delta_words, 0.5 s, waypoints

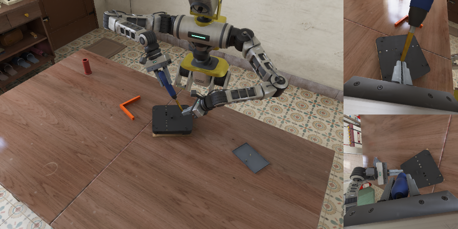R -18 723 943, 38 82 -43, -85 49 18, 30. L 75 875 906, -66 69 30, 40 -1 92, 1. Base. Camera 1748, 1 70 71, 100 -1 0

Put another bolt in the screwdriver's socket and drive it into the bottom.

R right 2 down 4 tipaway 0 close 30 L left 3 up 7 away 1 tipleft 1 close 1 B500500500
